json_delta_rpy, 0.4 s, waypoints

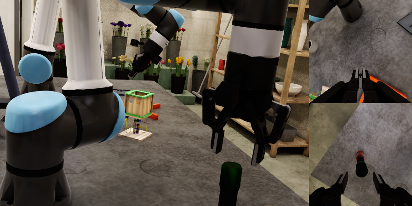R 370 -684 231, 0 0 -100, -64 77 0, 59. L 430 266 157, -54 5 -84, 59 73 -34, 6. Camera 67 -1169 439, 30 92 -26, 95 -28 10

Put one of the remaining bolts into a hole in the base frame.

{"right": {"position": {"x": 0.2, "y": 0.0, "z": 0.1}, "rotation": {"roll": 0.1, "pitch": 0.0, "yaw": 0.0}}, "left": {"position": {"x": 13.2, "y": -162.6, "z": 36.2}, "rotation": {"roll": 15.5, "pitch": 15.1, "yaw": 20.0}, "grip": 0.00}}
